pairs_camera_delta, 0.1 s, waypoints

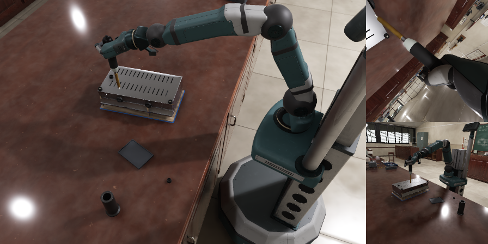R -293 -279 1057, -67 -43 60, -69 65 -31, 0, tips 36 65 102, 19 36 72, 5 35 70. Base. Camera 944, -1 -63 -78

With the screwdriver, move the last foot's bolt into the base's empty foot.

position x=-43 y=-77 z=+54 rotation rx=+0.1 ry=+4.0 rz=+5.0 thumb thumb_x=-2 thumb_y=+10 thumb_z=-6 index index_x=+2 index_y=+7 index_z=-19 middle middle_x=+1 middle_y=+9 middle_z=-19 | base forward=+0 left=+0 turn_left=+0.0
